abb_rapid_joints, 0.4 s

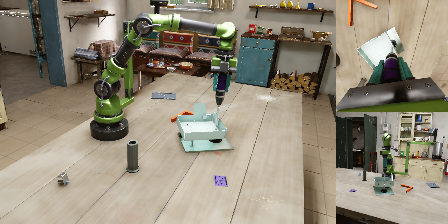R joints -5 27 20 72 -40 99 68, 450 143 1008, 1 -1 -100, 96 28 0, 37. Camera 668 -895 1361, -36 84 -41, 91 41 4
MoveAbsJ [-4.9,27.1,19.8,71.9,-40.1,99.4,67.9], vmax, fine, tool0;
g_MoveTo 37.5;

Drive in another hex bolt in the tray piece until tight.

MoveAbsJ [-6.6,13.5,20.5,87.5,-38.5,95.5,74.1], vmax, fine, tool0;
g_MoveTo 0.0;
